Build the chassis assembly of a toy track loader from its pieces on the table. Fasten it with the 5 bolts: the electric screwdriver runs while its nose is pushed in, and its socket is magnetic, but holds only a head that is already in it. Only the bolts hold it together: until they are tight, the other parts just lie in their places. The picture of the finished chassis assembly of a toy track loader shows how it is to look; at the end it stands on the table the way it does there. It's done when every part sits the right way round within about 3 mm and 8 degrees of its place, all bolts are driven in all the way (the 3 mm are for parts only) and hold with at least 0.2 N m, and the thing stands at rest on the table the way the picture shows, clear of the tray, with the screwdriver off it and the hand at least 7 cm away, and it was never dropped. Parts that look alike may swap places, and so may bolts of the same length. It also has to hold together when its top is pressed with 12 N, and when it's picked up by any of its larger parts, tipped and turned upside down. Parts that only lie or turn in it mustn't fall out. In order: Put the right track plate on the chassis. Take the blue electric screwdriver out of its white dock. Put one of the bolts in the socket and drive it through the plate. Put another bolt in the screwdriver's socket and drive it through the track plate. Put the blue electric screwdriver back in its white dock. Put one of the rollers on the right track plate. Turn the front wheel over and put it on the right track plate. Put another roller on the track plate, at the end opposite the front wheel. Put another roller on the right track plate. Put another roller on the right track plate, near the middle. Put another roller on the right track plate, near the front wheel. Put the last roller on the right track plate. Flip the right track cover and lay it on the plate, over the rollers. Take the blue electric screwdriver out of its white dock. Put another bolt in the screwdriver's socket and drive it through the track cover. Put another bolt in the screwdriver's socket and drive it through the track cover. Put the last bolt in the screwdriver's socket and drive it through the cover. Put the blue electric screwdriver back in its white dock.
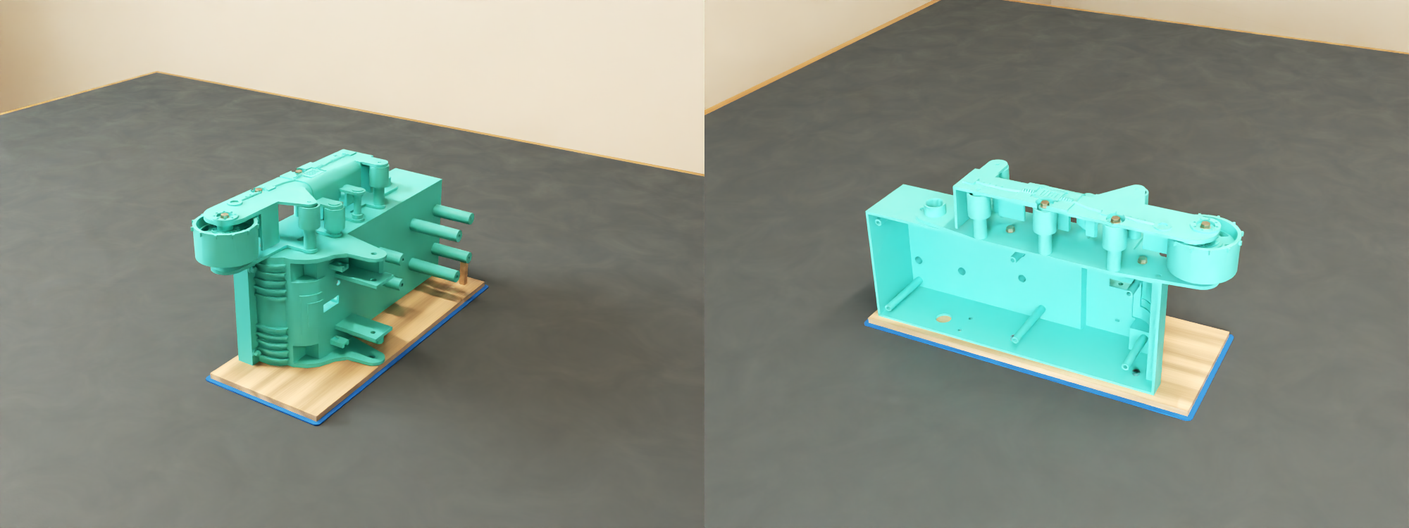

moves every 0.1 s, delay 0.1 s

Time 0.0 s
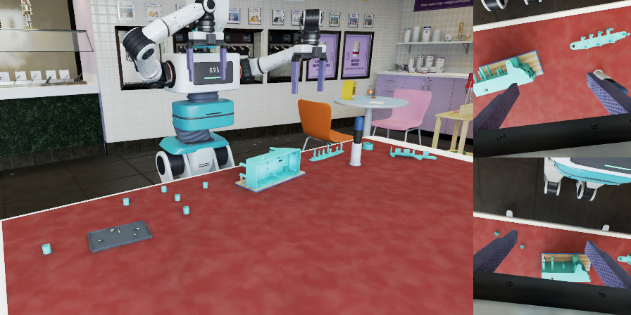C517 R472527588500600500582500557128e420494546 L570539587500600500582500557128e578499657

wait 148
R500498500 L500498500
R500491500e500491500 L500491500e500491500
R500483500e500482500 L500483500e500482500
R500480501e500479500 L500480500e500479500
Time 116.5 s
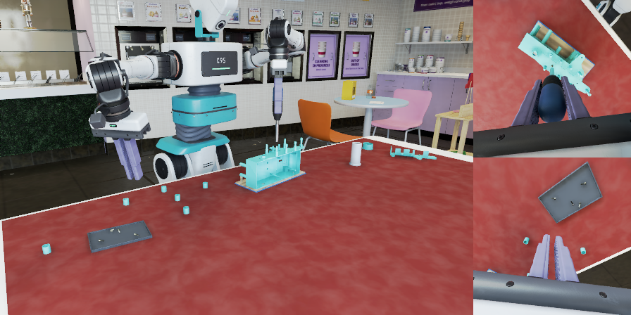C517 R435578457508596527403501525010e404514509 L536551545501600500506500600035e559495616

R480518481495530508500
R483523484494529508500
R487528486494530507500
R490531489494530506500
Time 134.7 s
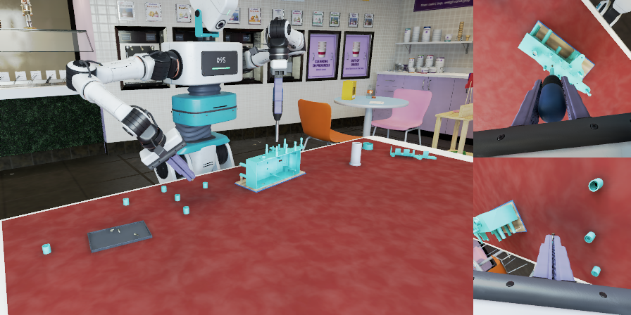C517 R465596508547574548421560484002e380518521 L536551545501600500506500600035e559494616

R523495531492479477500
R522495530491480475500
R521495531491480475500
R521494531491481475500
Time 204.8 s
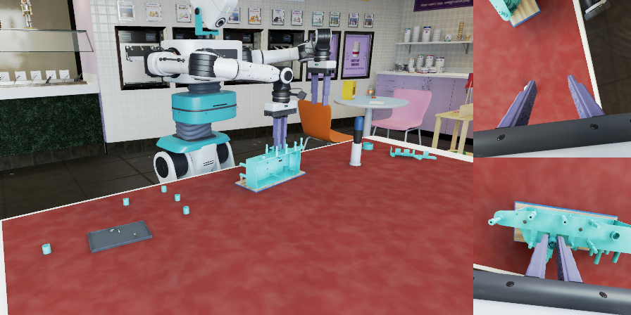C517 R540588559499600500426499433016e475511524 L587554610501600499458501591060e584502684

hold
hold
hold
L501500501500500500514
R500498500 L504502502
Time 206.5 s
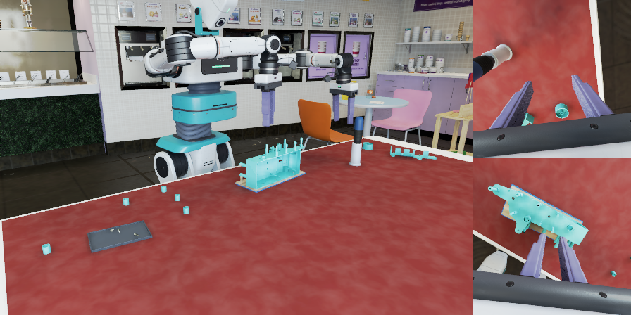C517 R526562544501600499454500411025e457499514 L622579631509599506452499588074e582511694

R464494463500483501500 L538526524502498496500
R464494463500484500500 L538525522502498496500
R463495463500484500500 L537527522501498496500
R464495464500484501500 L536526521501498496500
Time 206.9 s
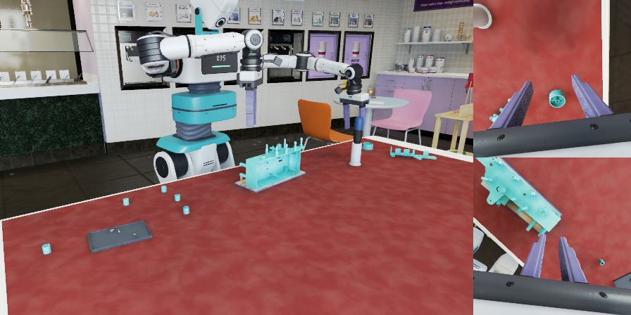C517 R510559527501600500479500402025e438500508 L640591642513599509450499586074e583514693

R467494466500485501500 L535524519501498496500
R472494471500487501500e471498501 L530521516501498496500
R477494477500490501500 L524517513
R484494485500493500500 L517511509501499498500
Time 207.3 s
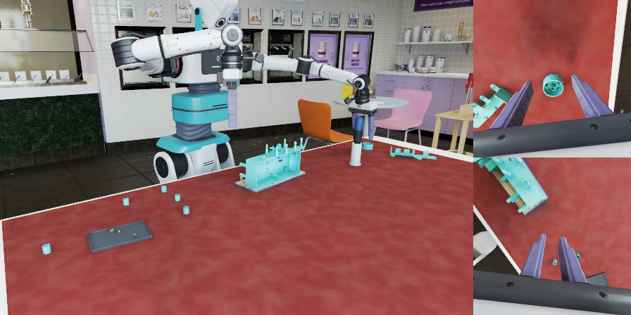C517 R496557512501600500501500400025e421501507 L654601651518598511447500585074e584519688

R490495491499495500500 L511506505
L505503502
hold
hold
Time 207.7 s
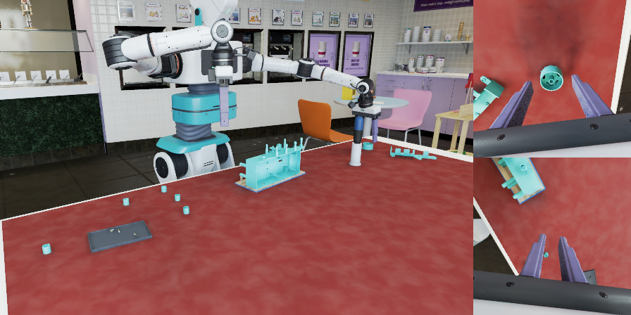C517 R491555508501600499509499400025e416501508 L659605655519597512446500584074e584521684

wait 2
R500500500
L500500500500500500492
L500502500500500499500
L501505500
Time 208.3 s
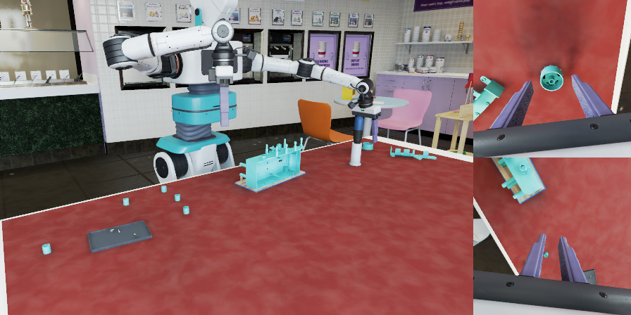C517 R491555508500600499509499400025e417501508 L659605655519597512446500584074e584521684

L502509500501500499500
L502513500501500499500
L502514501501500498500
L503513502
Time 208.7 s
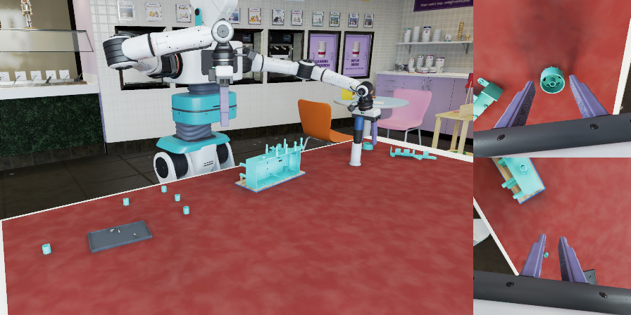C517 R491555508500600499509499400025e417501508 L660609654521597513446500584066e584523683

L502510501
L501506500
hold
hold
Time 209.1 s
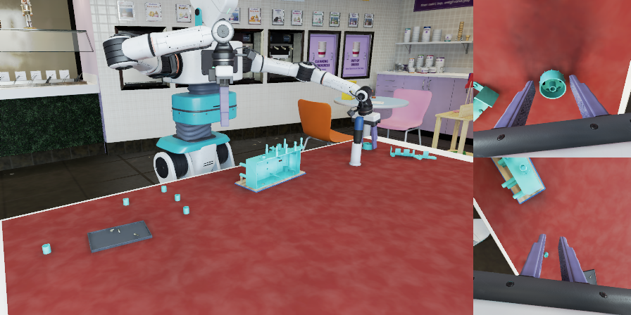C517 R491555508500600499509499400025e417501508 L661613655522597514446500584066e584525681

L500500501500500500460
L500500501500500500460
L500500500500500500460
hold
L500500500500500500490
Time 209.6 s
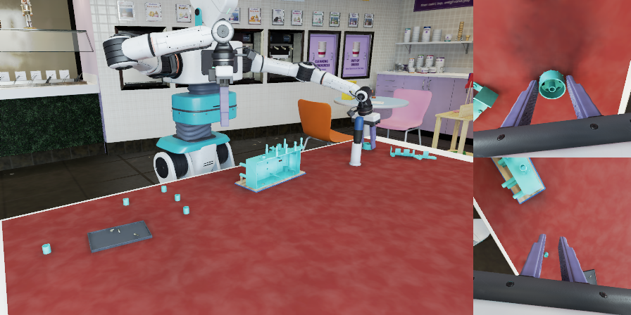C517 R491555508500600499509499400025e417501508 L661613655522597513446501584047e584525682

L500500500500500500490
L500500500500500500490
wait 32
R500500500501500500540
R503500504502502499540 L500497500
R508500510503505497540 L500493500
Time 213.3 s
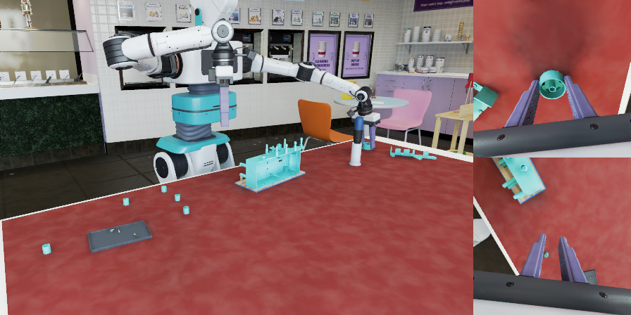C517 R491555508501600500508500400025e417501508 L661613655522597513446501584047e584525682

R514499517506509495537 L497488498499500501500
R519499523509513494500 L492484495497499502500
R526499530513517492500 L485482490494497504500
R531499537516520491500 L477481484490496507500e498487517
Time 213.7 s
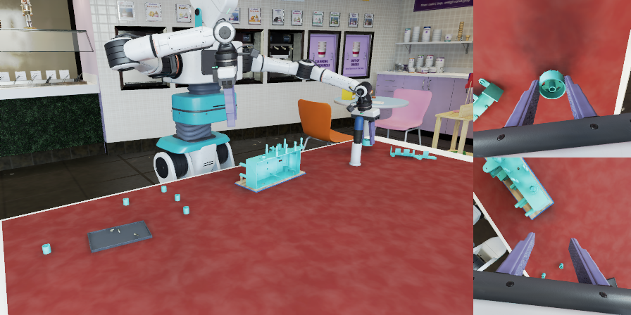C517 R498554517509599510492511401071e418502507 L658607654520597511445503583047e584523685

R534499540518522491500 L468480477486494509500
R536500541520522491500 L460481472484493511500
R536499541522522492500 L455483468482492514500
R534497541523521493500 L453483465481492516500
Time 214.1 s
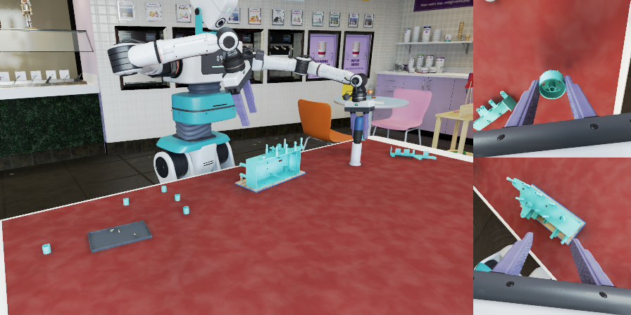C517 R513554535529590532465541416072e420506507 L644599643507599490436512576047e582518694

R534497541524520494500e502511499 L452483465480492517500
R535497540525519495500 L452482465481492517500
R534498539525518497500 L451482465482492518500
R532498538525516498500 L451482464482492519500
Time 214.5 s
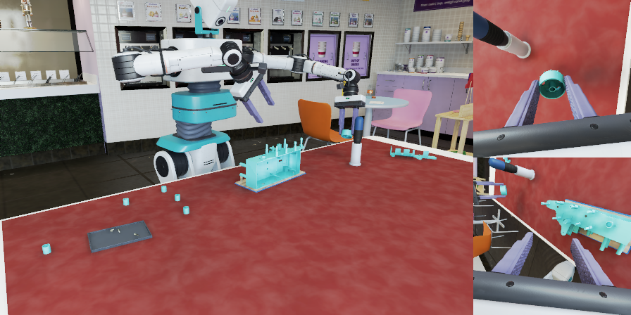C517 R528553553547572551447569450072e422511506 L623591627487592462424515563047e579517703

R527497532522513498500 L452481465482493519500
R522497525517510498500 L453481466483494520500
R515498517512506499500 L452481467484494521500
R509499510508503499500 L452481468485495521500
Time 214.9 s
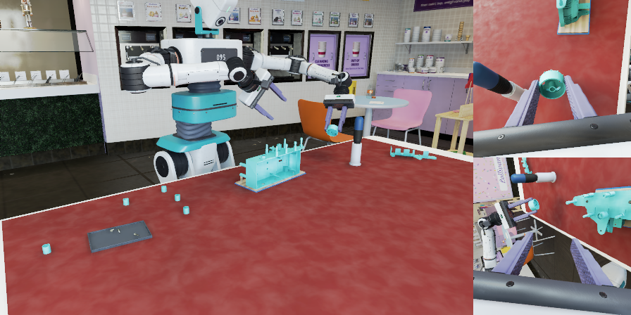C517 R539552566558555561442580483072e427518507 L602583612468572439415507552047e576518709

R505499504504502499500 L452480468485496521500
L452479468485496522500
L453478469485497522500
L453478470486498522500
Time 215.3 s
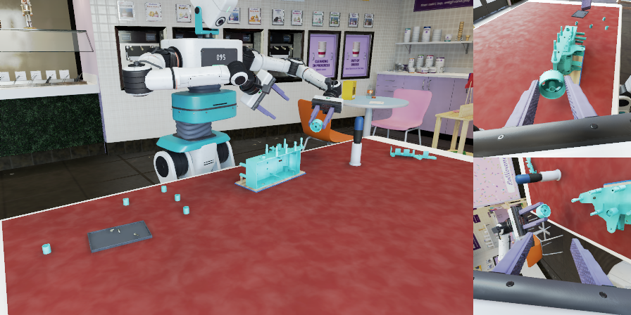C517 R541551568559551562442581489072e428520507 L580574598454544423412490547047e574521711

L455477469486499522500e503514491
Re500497499 L457476469487500522500
L459476470487501522500
L460479473488502521500
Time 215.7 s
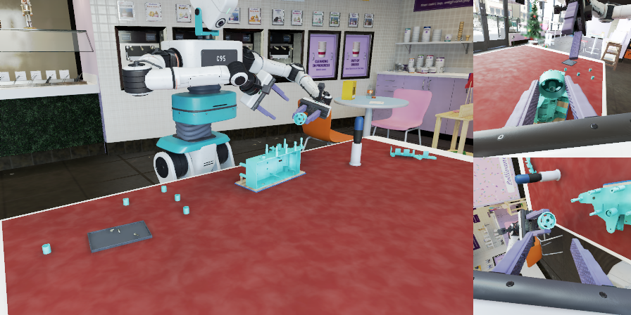C517 R541551568559551562442581489072e428520507 L561564583445510417418471550047e575527707

L466483478490502518500
L473485482492501514500
L481489488494501510500
L488494492496501506500
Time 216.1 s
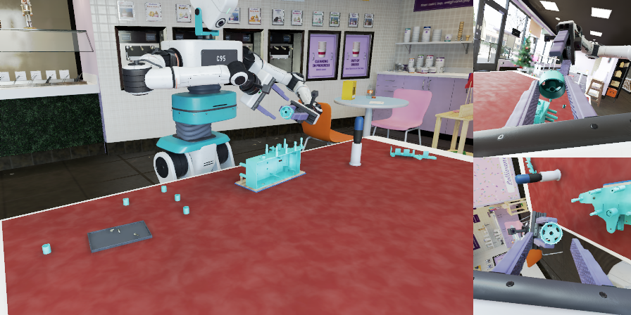C517 R541551568559551562442581489072e428519507 L547556574444484419429460557047e575539699

L495498496
L499499499500500501500
hold
hold
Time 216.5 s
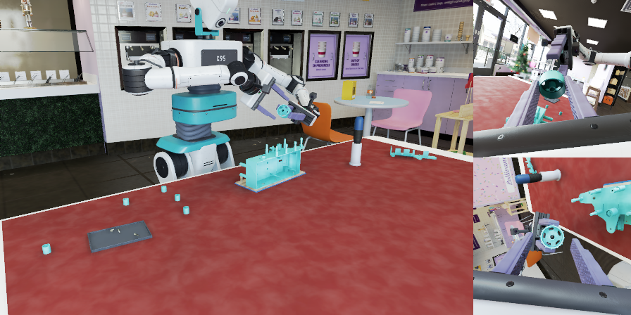C517 R541551568559551562442581489072e428519507 L545555573444480419431458559047e575542697

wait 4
R500500500500500500494
R501501502
R503503504
R506505507500500500504
R509507510
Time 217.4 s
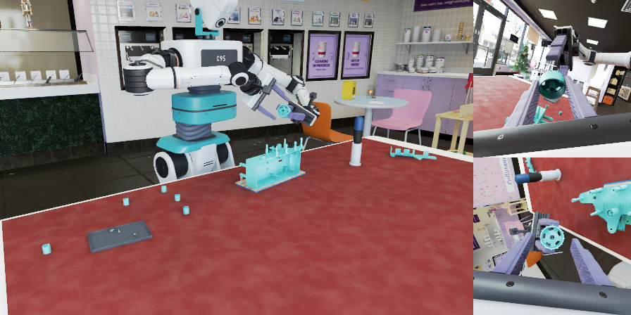C517 R542552569559551562442581489069e429519507 L545555573444480419431458558047e575542697

R510508511
R509507509
R506505506
R504503504
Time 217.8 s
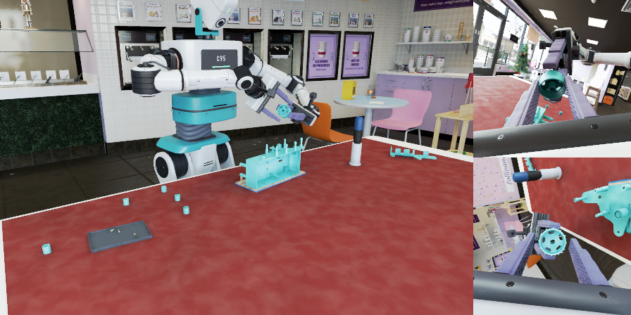C517 R546555574559551562442581489066e434521508 L545555573444480419431458558047e575542697

R503502502
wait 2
R499500500500500500460
R499500500500500500460
R500500500500500500460
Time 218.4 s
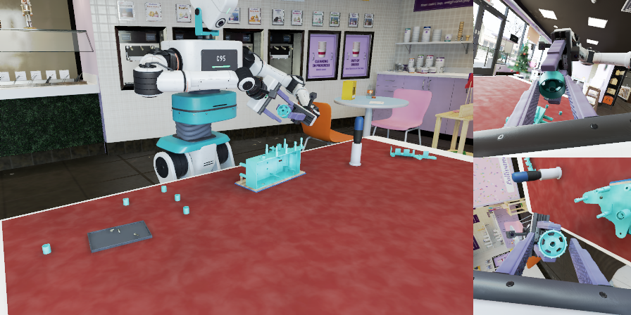C517 R546556574559551562442581489066e435521508 L545555573444480419431458558047e575542697

hold
hold
R500499500500500500490
R500499500500500500490
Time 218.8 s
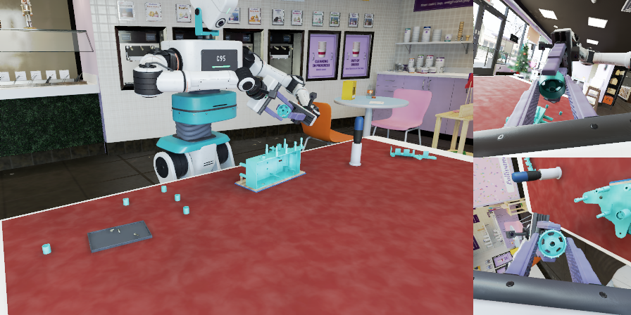C517 R547556574559551562442581489049e435521508 L545555573444480419431458558047e575542697

R500500500500500500490
R500500500
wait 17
L500500500500500500519
hold
hold
hold
hold
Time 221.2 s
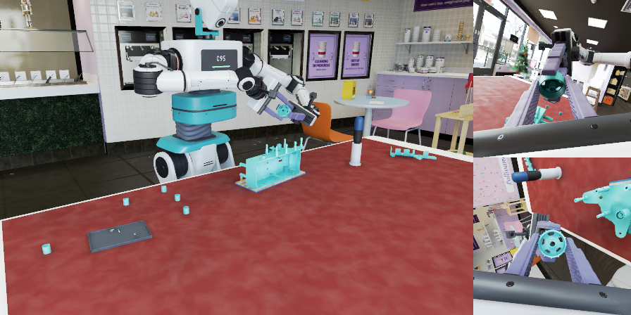C517 R547556574559551562442581489049e435521508 L545555573444480419431458559052e575542697

hold
hold
R499500499 L501501502
R499499499 L503502504
R498498498 L506500507
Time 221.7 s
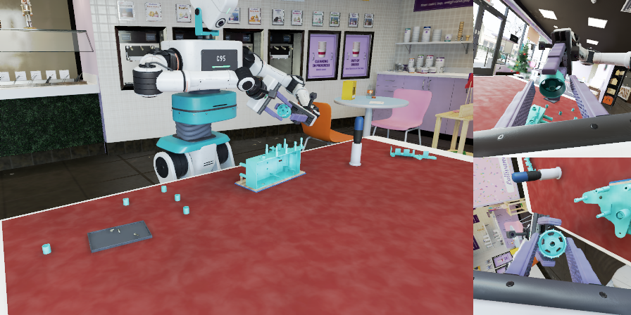C517 R546556574559551562442581489049e435521508 L545556573444480419431458558066e575542697

R497498497 L507498510
R497498497 L507492511
R497498498 L507484511
R498498498 L507477510e502482511
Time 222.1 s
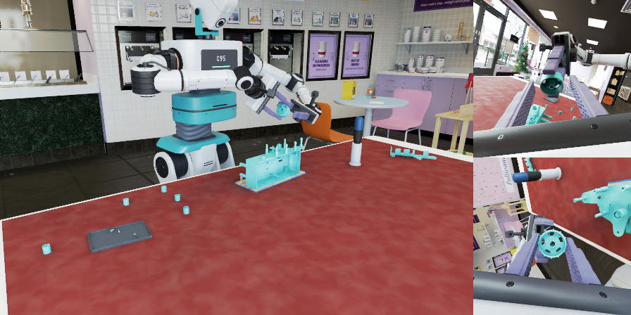C517 R545555573559551562442581489049e434521508 L548553577444480419431458558066e574540700

R499498498 L505472508
L503470505
L501471502
L500477500
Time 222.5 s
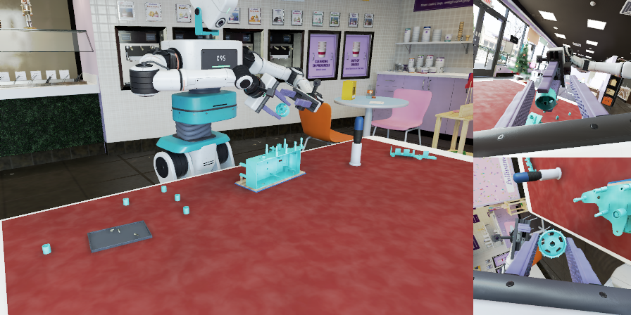C517 R545555572559551562442581489049e433520507 L550541580444480419430458558066e575532705

L500485499
L501492500
hold
hold
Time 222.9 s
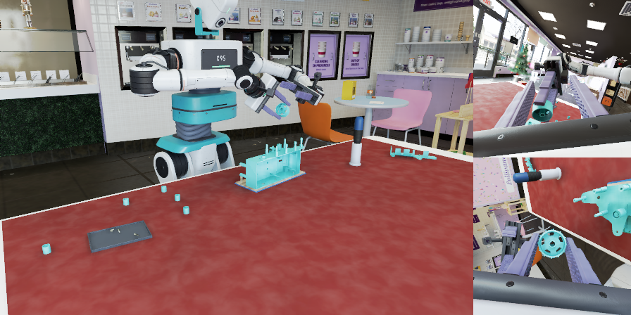C517 R545555572559551562442581489049e433520507 L550535580444480419430458558066e575530706

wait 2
B500500502
R502500503500499500500 L502500503500499500500 B500500514
R507500510500497500500 L506500510500497500500 B500500531
R512500518500494500500 L510500519500495500500 B500500547
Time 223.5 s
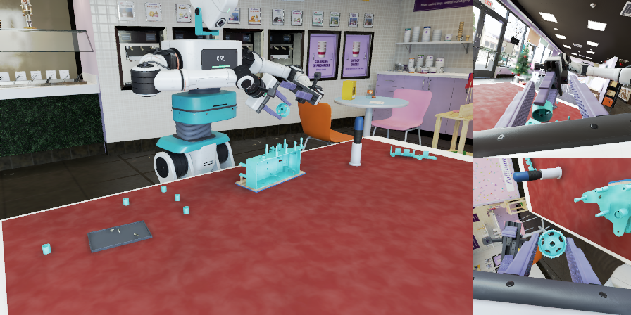C517 R546555574558551564443581488049e436520507 L551535582446480418429458557066e574529709

R512500520499494500500 L511500521500494500500 B500500554
R508500515499496500500 L507500515499495500500 B500500551
R502500504500499500500 L501500504499499500500 B500500540
R496500491501503500500 L496500491500503500500 B500500523
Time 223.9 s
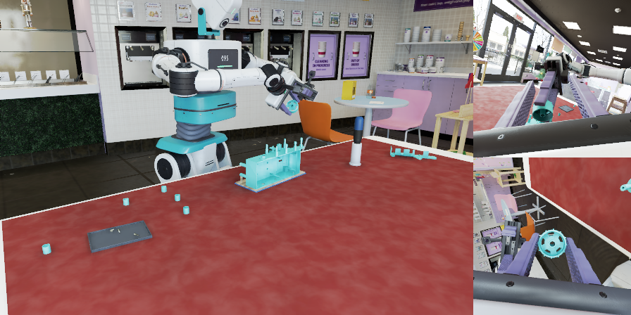C517 R558555596542552575447581474049e464521509 L561535605466480408418458539066e556524733

R492500481500505500500 L494500481500505500500
R491500479500506500500 L493499478500506500500
R493500484500504500500 L494500483500505500500
R496500492500502500500 L498500491
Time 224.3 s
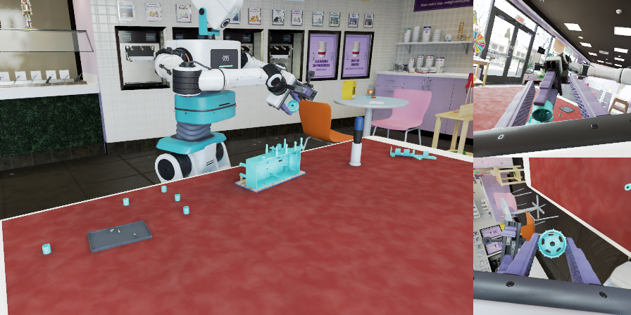C517 R557555594543551574446581476049e463520506 L560535603464480409419458541066e556529731

hold
R500500499 L500500500
hold
hold
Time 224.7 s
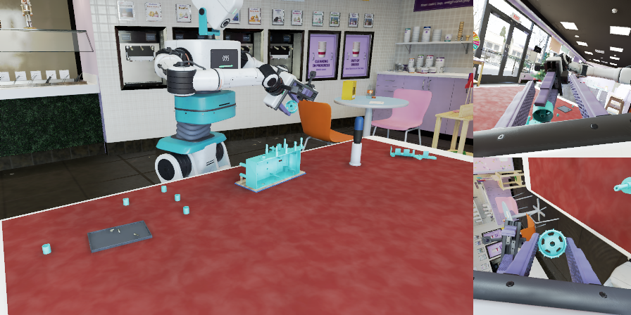C517 R556555592545551573446581477049e460520505 L560535601462480410420458543066e558530729

hold
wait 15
R501503498498499502500 L501501501503500499500
R502506494495499504500 L503503503506500498500
R504510490490498508500 L506506507511500497500
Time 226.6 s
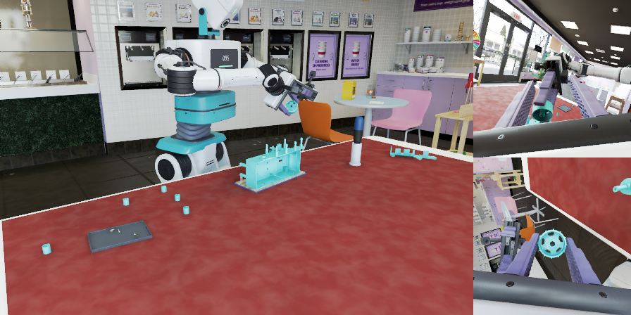C517 R556555591544553573445580475049e461520505 L560535601462482409420458542066e558530729

R506514486486497511500 L508508510516500495500
R507517482481496515500 L512510512521500493500
R507520478478496518500 L514512514526500493500
R508522475475496519500 L516514516529500492500
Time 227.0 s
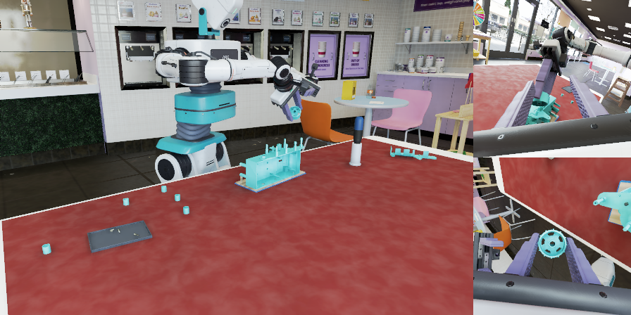C517 R559561585530573562435563458049e471512509 L564538605462506408416455532066e556522733

R509523474475496519500 L518515518530499491500
R508521476477496518500 L519514520530498491500
R507520479479496516500 L519514522530498491500
R506517483483497512500 L519514523530497490500
